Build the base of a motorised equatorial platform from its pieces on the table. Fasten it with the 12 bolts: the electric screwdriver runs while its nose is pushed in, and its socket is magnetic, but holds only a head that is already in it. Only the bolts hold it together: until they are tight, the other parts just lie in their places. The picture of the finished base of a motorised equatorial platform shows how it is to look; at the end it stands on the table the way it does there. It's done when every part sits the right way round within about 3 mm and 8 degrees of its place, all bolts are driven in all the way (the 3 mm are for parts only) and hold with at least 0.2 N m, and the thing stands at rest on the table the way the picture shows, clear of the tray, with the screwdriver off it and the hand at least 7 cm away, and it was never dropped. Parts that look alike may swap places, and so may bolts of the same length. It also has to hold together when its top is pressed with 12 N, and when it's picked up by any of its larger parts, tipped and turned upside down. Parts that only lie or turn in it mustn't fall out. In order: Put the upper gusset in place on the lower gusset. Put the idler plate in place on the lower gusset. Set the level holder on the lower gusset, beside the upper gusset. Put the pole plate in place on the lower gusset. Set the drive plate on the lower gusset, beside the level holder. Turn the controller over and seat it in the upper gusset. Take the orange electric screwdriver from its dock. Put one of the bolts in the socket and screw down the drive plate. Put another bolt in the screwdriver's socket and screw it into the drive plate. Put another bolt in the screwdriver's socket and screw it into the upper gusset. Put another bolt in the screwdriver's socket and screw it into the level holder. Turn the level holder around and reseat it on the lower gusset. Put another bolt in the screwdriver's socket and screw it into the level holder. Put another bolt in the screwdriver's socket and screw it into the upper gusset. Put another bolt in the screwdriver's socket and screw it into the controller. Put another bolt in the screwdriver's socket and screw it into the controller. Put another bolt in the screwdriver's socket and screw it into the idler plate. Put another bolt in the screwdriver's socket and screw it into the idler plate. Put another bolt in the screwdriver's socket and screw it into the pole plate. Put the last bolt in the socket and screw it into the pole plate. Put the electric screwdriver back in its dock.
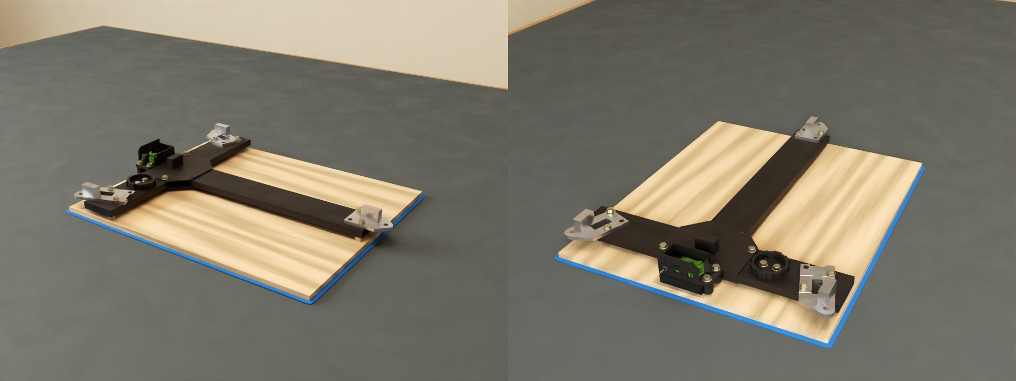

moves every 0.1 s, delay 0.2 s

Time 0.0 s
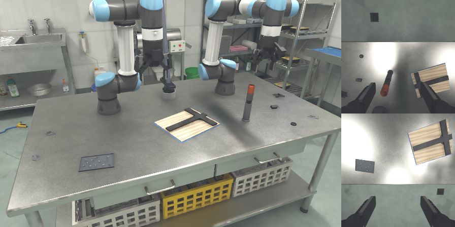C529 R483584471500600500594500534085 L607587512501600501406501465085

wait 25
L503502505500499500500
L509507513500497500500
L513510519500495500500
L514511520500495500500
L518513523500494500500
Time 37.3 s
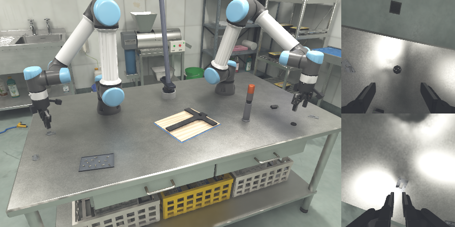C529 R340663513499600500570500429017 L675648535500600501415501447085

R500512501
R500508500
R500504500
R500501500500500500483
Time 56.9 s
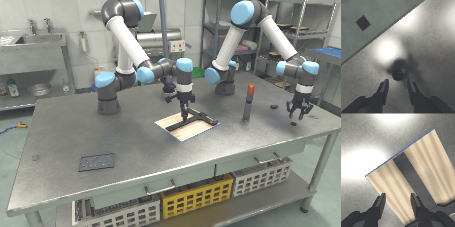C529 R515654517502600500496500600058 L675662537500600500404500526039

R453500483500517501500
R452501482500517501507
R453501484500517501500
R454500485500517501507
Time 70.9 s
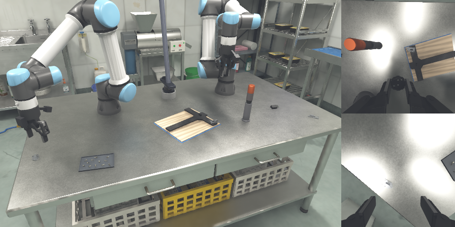C529 R357648461500600500590501457085 L574606556501600501407502463029

L470538507499494500500
L471539506499494500500
L469539506499493501500
L468540505500493501500
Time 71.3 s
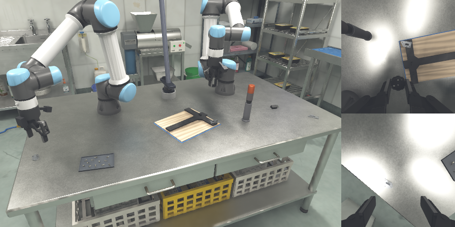C529 R357648461500600500590501457085 L560622560501600501411502454029

L470541504500494501500
L473540505499494501500
L475537506499494501500
L478534507499495501500
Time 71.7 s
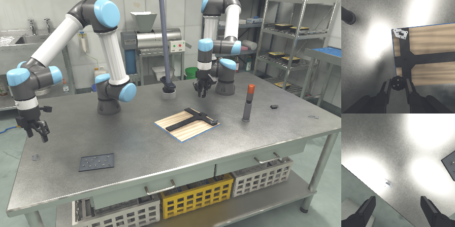C529 R357648461499600500590501457085 L545641563502600502417502444029

L482532505499496501500
L487529502499497501500
L493523500
L498516500
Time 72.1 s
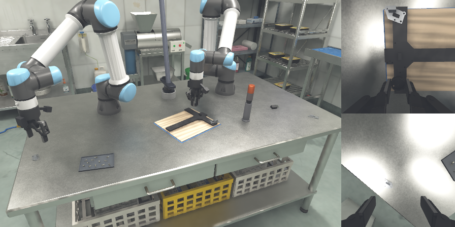C529 R357648461499600500590501457085 L536656565502600501421502438029

L500507500
hold
hold
hold
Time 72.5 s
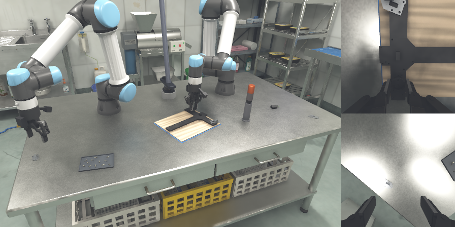C529 R357648461500600500590501457085 L535662565501600500422501438029

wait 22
L500502500
L500505500501500501500
L500507500
L500508500
L500507500500501501500
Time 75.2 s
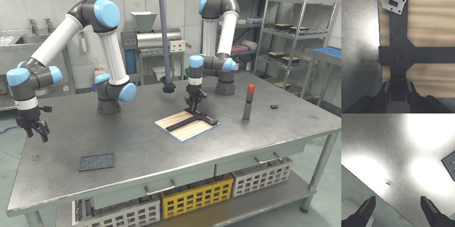C529 R357648461500600500590500457085 L535663565500600501422501438029

L500505500
L500503499
hold
hold
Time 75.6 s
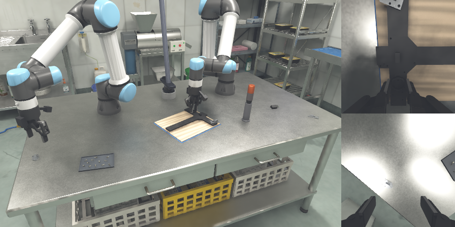C529 R357648461500600500590501457085 L535666565499600501421500438029

hold
L501501500
L501501501
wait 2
L500502501
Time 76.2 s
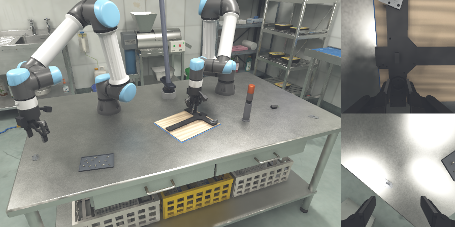C529 R357648461500600500590500457085 L535666565499600501421500438029

hold
L501502500
hold
hold
hold
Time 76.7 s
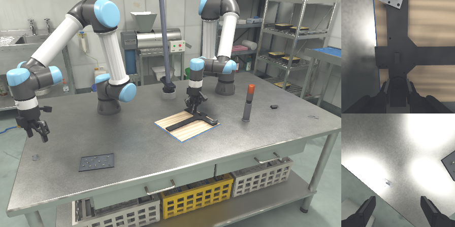C529 R357648461500600500590500457085 L535666565499600501421500438029

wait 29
R500500500500500500494 L501502500501500499515
R499501500500496500500 L501502500501500499508
R498504500500491500486 L501502500500500500500
R495507500500485500500
R493510500500479500484 L500499500
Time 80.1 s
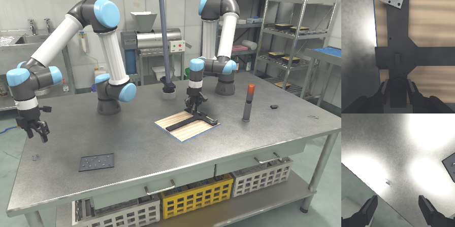C529 R356648461500600500592501461071 L535667565499600502421501438038

R491512501500474500500 L499494500
R490515501500471500486 L499487500
R489515501500470500500 L505478501
R489514501499470500490 L513473502500500500497
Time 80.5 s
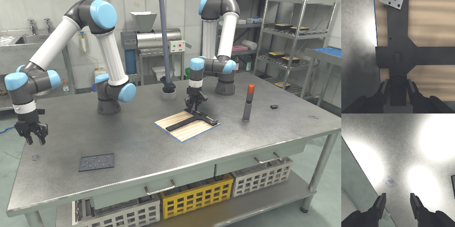C529 R353652461500600500599500489050 L535666565499600502421500438037

R490513501499473500500 L527479505
R492512501500477501496 L540490509
R495509501500483501500 L546494511500500499507
R496506500500488500500 L547495511500499499490
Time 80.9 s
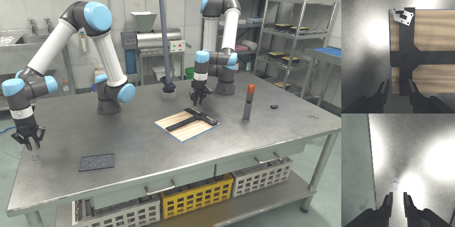C529 R348659461500600500593500537017 L544655567498600501421499438037

R498503500500494500500 L546494510500499499494
L545494510
L547494510
L549495510501500498495
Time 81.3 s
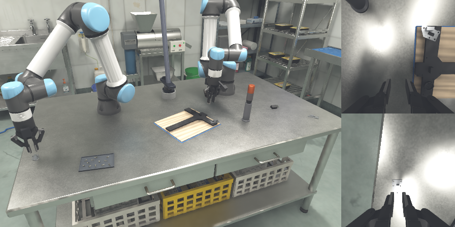C529 R347662462500600500586500551017 L564653571497600501422498438030

L548496510
L547496511
L547495510
L547494509501499498495
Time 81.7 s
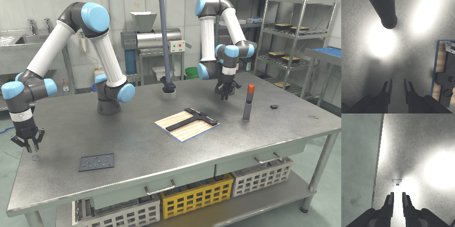C529 R347662462500600500586500551017 L585651576498600501422499438025

L546495509
L545497509
L546496508
L548495507
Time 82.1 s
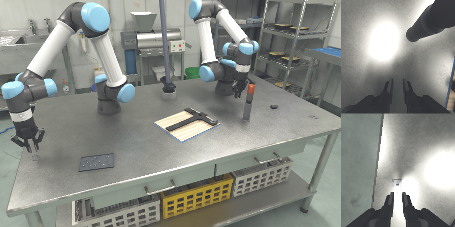C529 R347662462500600500586500551017 L605648580498600501422499437020

L548498502
L548502498500500498497
L547505494500500498507
L547507491500499499500
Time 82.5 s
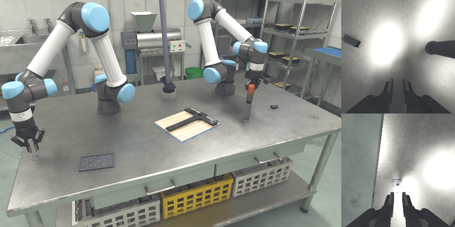C529 R347662462500600500586500551017 L626647582498600501422499437020

L547507488
L545507486
L544507485
L544507485
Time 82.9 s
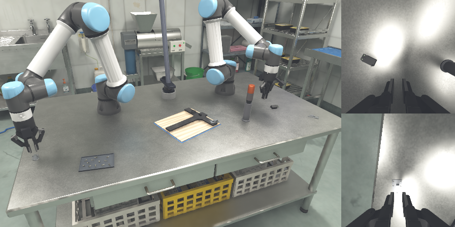C529 R347662462500600500586500551017 L646650578498600501423499436017

L545508486
L545508487
L545509488
L545509487
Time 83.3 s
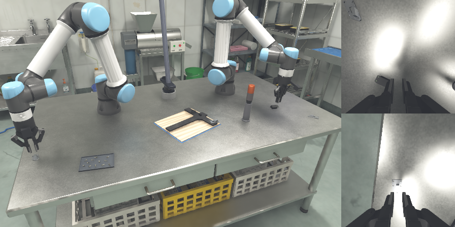C529 R347662462500600500586500551017 L665653571499600501423500436017

L546508487499499498500
L547508488
L547508488
L545508487
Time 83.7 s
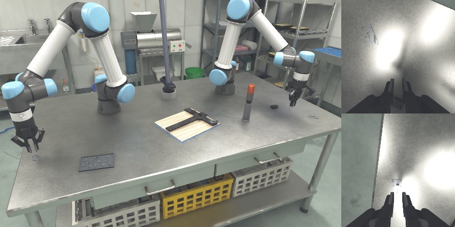C529 R347662462500600500586500551017 L685657566499600501423500436017

L538507488
L532507491
L526505493
L520503494
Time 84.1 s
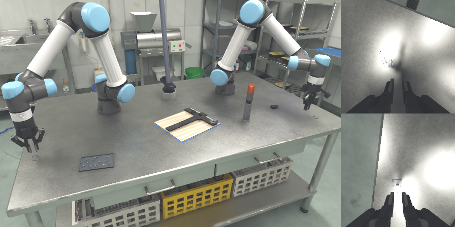C529 R347662462500600500586500551017 L704660561500600501423500436017

L512502496
hold
hold
hold
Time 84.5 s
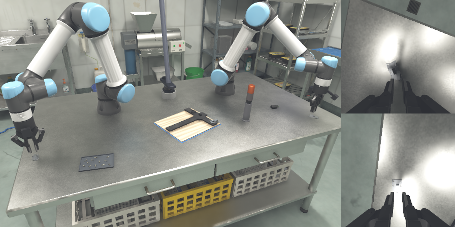C529 R347662462500600500586500551017 L711662559500600501423500436017

hold
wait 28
R499503500
R499509500
R499513501
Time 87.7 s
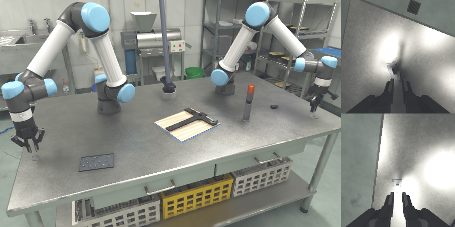C529 R347662462500600500586500551017 L711661559500600500423500436017

R499515501
R499513501
R500510501
R500506500
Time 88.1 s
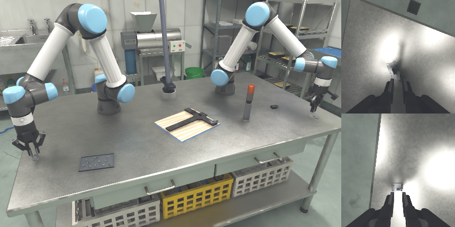C529 R346668462500600500586500551017 L711661559500600500423500436017

R500502500500500500483
hold
hold
hold
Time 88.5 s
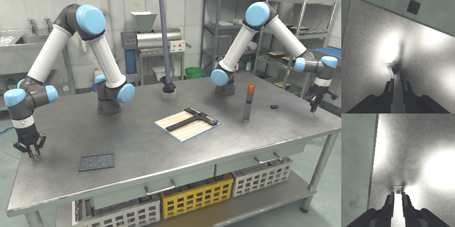C529 R346670462500600500586500551007 L711661559500600500423500436017

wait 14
R500497500
R500490500
R504483502500502500500
R515477506500505500500
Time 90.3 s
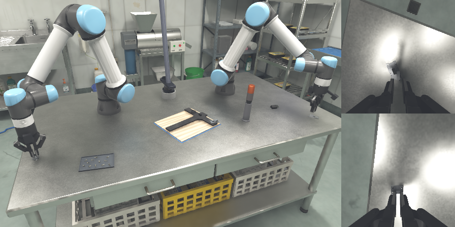C529 R346669462500600500586500551007 L711661559500600500423500436017

R527476510500507500500
R535480513500510500500
R539485515501512500500
R542488515501512499500
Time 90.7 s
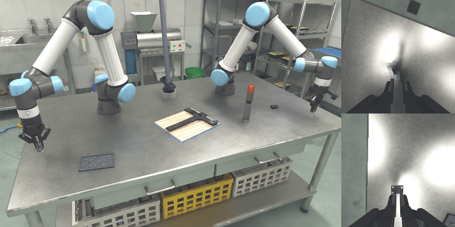C529 R353660465500600499589501545007 L711661559500600500423500436017

R543491515500512499500
R543495515500512499500
R544498516501512499500
R544500516501512499500
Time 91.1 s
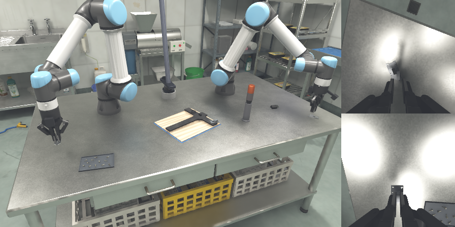C529 R374654472499600499597501525007 L711661559500600500423500436017

R544501517500512500500
R544501517500512500500
R545500517501512499500
R546499518501512499500
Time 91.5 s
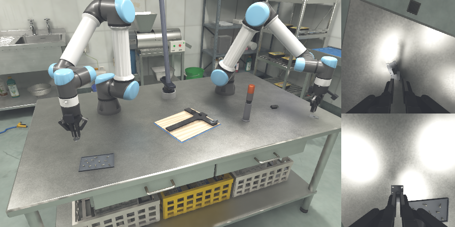C529 R393654480499600500600501506007 L711661559500600500423500436017

R547499518500512499500
R546498517500512499500
R546499517500512499500
R546500516500512499500
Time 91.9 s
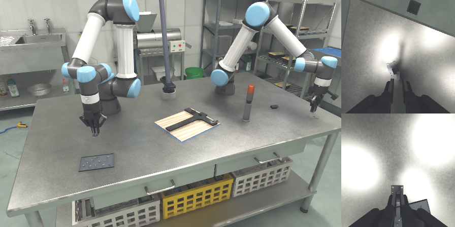C529 R414654487499600500599501488007 L711661559500600500423500436017

R547500515500512499500
R546499515500512499500
R545499515500513498500
R544500516500512498500
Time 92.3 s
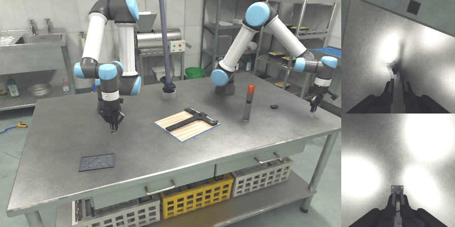C529 R432654494499600500596501471007 L711661559500600500423500436017

R544500516501512499500
R545499515501512499500
R546500515500512499500
R545502515500512499500
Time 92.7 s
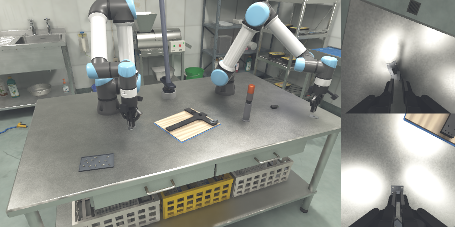C529 R454653502499600500587501452007 L711661559500600500423500436017

R545502515500512499500
R546502515500512498500
R546502515500512498500
R544502516501512499500
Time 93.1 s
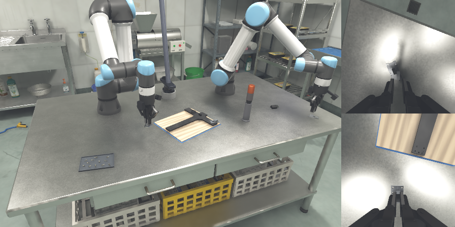C529 R474654509499600500577501436007 L711661559500600500423500436017

R540504515501511499500
R534509512500509499500
R525513509500506499500
R513514504
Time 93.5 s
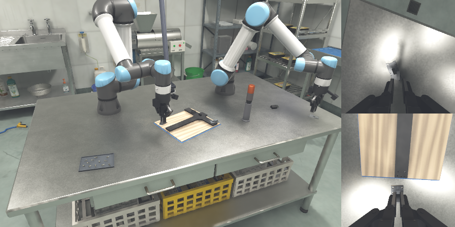C529 R493655516499600500564501424007 L711661559500600500423500436017

R504511500
R500506499
hold
R500500499
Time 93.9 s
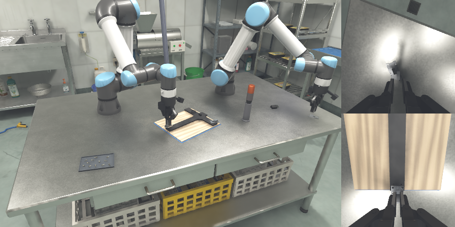C529 R498661517500600500562501421007 L711661559500600500423500436017

hold
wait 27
R500501500
R500504500
R500507500
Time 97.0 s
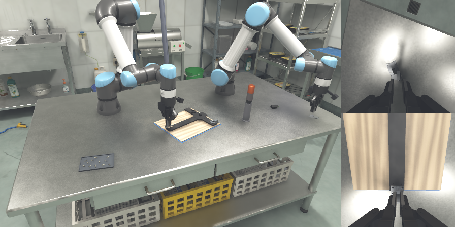C529 R497661517500600500562500421007 L711661559500600500423500436017

R500507499500500499500
R499507500
R499505500
R500503500
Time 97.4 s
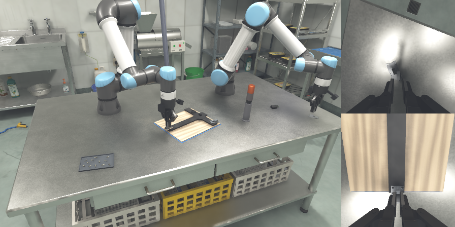C529 R497664517500600500562500421007 L711661559500600500423500436017

R500502500
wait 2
R501502500
hold
R501502501
R500502501
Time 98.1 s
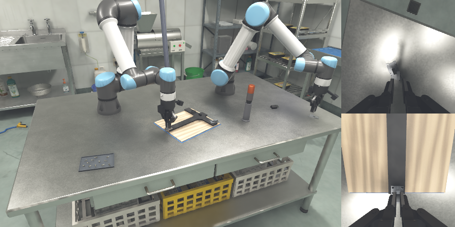C529 R497665517500600500562500421007 L711661559500600500423500436017

hold
R500503500
hold
hold
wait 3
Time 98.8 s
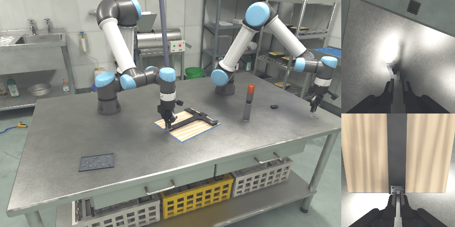C529 R497665517500600500562500421007 L711661559500600500423500436017

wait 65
L500501499
L500506499500499500500
L500511499
L500514499
L501514499500499500500
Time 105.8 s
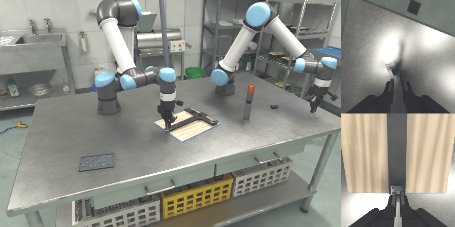C529 R497665517500600500562500421007 L711663558500600500424500435017

L500512500
L500508500
hold
L500501500500500500483
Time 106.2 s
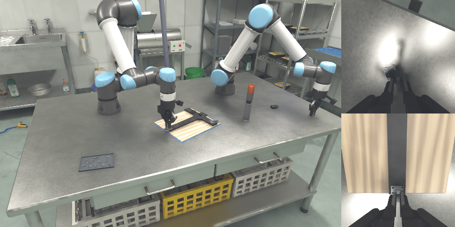C529 R497665517500600500562500421007 L711669558500600501425500434017

hold
hold
hold
hold
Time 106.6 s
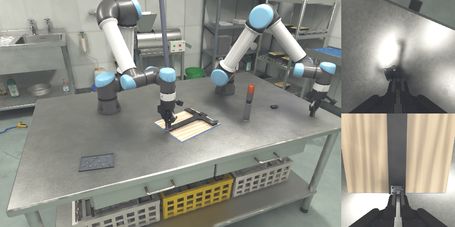C529 R497665517500600500562500421007 L711669558500600500425500434007

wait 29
R501502500500500500514
R501502500500500500508 L500495500
L500488500
L494481503500502500500
L484478508500505500500
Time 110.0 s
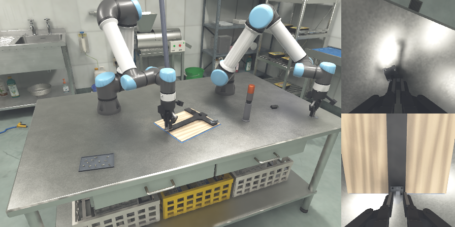C529 R497666517500600500562500421012 L711669558500600501425500434007

R500495499 L473480513500508500500
R500489499500500500504 L464487517501510500500
R497480500 L460491520501511500500
R493472501500498500520 L459490522501511500500
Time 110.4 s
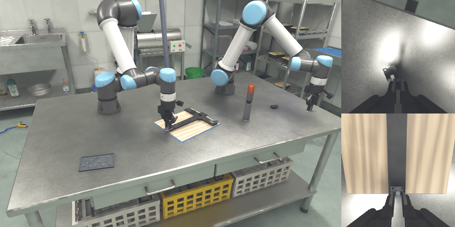C529 R497665517500600500562500421015 L704660562500600500420500440007

R481473499500495500500 L460489522501511501500
R466480497500491500514 L459488521501512501500
R456486496500489500500 L460489521500511501500
R453488496500489501514 L460489522500511501500
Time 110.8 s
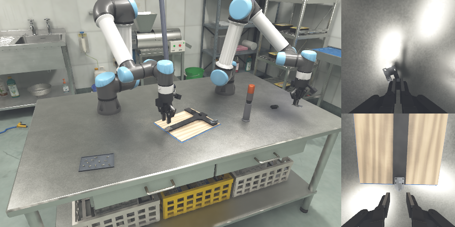C529 R493654517501600500565499424035 L686655571501600500411501455007

R453488496500489501500 L459490521501512501500
R454487496500488501510 L459490518501512500500
R457487497500489502500 L457493515501512500500
R461488499500491502504 L456496512501512501500
